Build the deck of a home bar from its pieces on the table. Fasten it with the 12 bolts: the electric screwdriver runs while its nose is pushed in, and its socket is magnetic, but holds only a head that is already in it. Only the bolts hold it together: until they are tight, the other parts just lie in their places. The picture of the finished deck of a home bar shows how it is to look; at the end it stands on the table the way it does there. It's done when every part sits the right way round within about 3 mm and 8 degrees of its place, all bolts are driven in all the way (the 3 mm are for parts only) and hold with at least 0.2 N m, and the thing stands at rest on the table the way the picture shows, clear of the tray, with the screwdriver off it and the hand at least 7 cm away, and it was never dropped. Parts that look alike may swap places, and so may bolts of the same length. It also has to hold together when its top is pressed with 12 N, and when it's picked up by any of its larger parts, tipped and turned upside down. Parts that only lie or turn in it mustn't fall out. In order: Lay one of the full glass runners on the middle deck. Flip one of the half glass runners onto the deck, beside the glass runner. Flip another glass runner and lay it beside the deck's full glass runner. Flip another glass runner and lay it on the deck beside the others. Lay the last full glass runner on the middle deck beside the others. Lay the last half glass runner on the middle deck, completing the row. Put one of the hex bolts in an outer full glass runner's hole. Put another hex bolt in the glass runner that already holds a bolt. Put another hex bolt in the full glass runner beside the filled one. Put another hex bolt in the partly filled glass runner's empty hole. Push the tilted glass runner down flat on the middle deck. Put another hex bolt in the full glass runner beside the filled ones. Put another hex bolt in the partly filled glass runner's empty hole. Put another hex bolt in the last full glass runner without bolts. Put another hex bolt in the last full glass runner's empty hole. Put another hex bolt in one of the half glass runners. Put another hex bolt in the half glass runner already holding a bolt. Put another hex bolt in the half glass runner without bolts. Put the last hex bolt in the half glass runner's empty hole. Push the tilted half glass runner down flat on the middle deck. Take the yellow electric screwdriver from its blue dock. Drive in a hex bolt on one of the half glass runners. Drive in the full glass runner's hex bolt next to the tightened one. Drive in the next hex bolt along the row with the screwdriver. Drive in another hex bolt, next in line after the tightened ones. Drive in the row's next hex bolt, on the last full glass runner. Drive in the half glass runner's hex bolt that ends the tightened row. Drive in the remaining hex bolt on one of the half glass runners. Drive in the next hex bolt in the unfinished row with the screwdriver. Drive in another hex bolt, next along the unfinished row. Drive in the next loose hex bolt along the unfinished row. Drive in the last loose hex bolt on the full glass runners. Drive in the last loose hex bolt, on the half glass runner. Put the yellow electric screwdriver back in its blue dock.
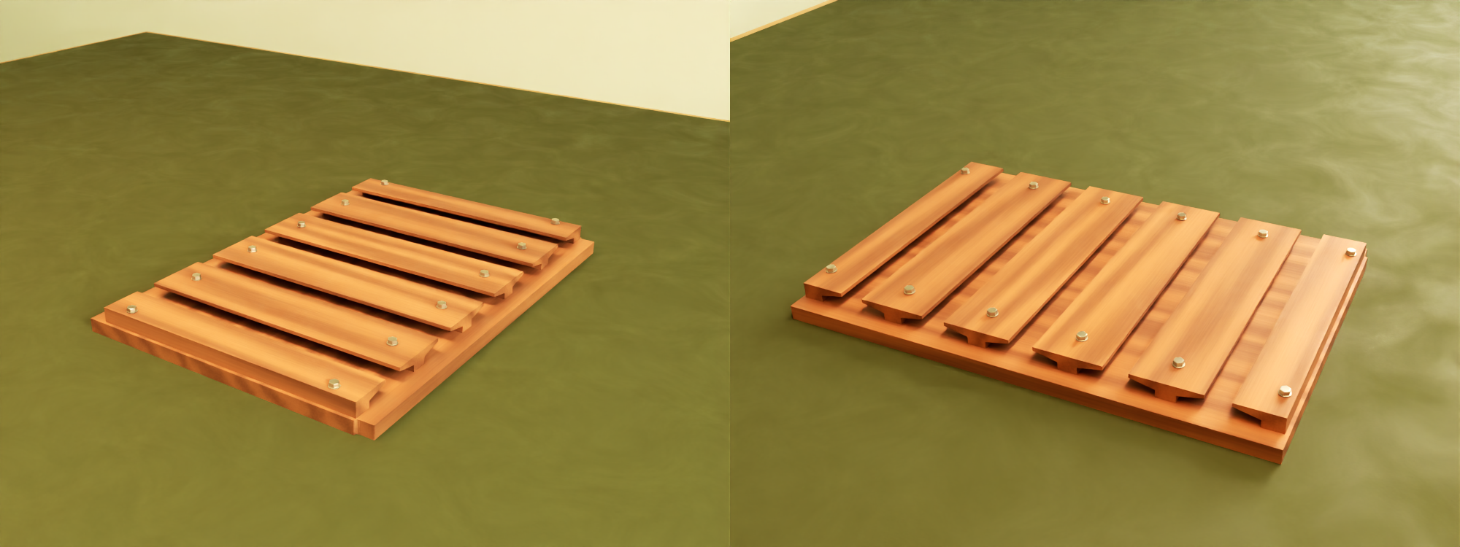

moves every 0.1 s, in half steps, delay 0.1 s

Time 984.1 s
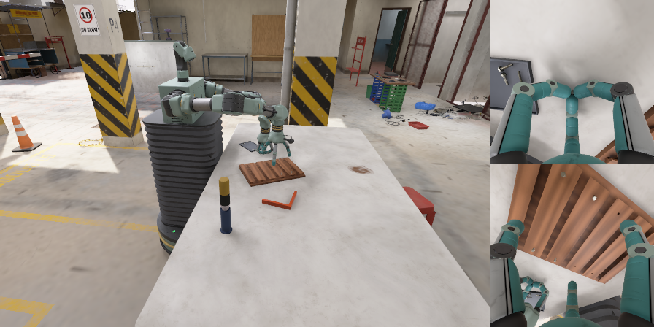C527 R542650562499600500405499469142t500418647i571541647m430541647e487568524 L530672618498599510592506462006t500511631i510494632m491495631e514602680

L498492502
L498490502498504500500
L494488502494520500500m499500500
L488486504490544498500
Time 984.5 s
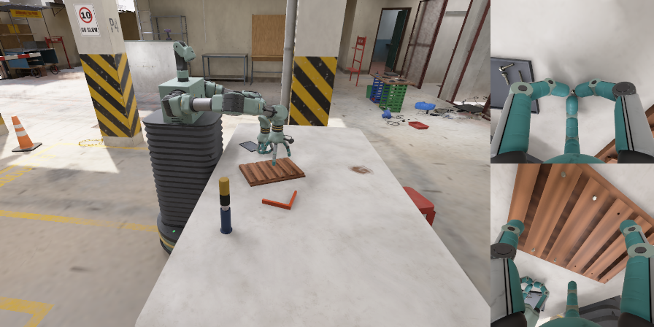C527 R542650562499600500405499469142t500418647i571541647m430541647e487568524 L530672618498599510592506462011t500514632i512493633m489493633e514601680

L482486505484574495500
L476488505480598493500
L472490505476614493500
L472492505476622493500
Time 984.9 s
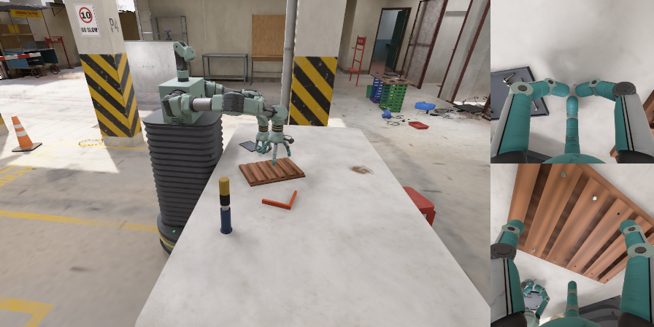C527 R542650562499600500405499469142t500418647i571541647m430541647e487568524 L529670618502600503577501436012t500514632i512493633m488493633e515600685

L474494505478612495500
L480494503480592495500
L486496503486562497500
hold
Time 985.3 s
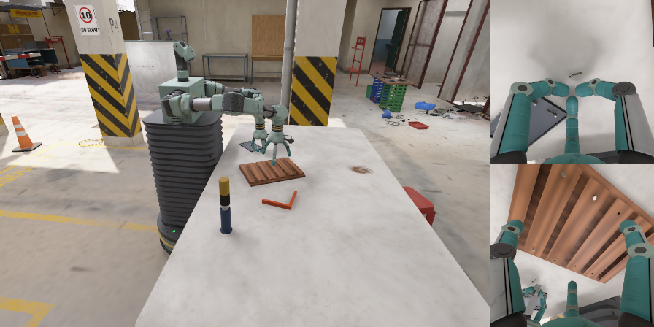C527 R542650562499600500405499469142t500418647i571541647m430541647e487568524 L525669618503599489523488403012t500514632i512493633m488493633e514598694

hold
hold
L498498500500502500500
hold
